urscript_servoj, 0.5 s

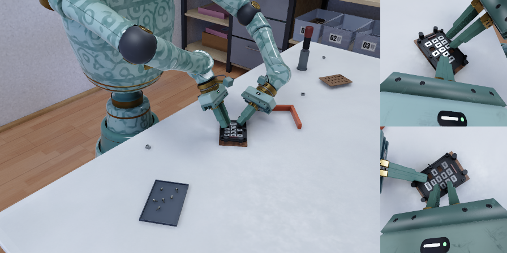R joints 82 2 -119 93 -162 78 77, 448 46 804, 48 9 -87, 24 -97 3, 19. L joints 60 34 -86 65 -66 65 -118, 473 104 790, -15 -80 -58, -98 18 0, 0. Torso joints 338. Base. Camera 1016 -773 1446, -55 62 -55, 75 66 0
servoj([1.4359, 0.0327, -2.0690, 1.6237, -2.8299, 1.3561, 1.3452]) # right
rq_move(211) # right
servoj([1.0439, 0.5992, -1.4935, 1.1407, -1.1513, 1.1263, -2.0664]) # left
rq_move(255) # left
set_torso([0.338])
set_base([0.000, 0.000, 0.0000])

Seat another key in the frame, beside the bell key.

servoj([1.6265, -0.1757, -2.4118, 1.6424, -2.8544, 1.2153, 1.9012]) # right
servoj([1.0449, 0.6000, -1.4942, 1.1434, -1.1528, 1.1245, -2.0634]) # left
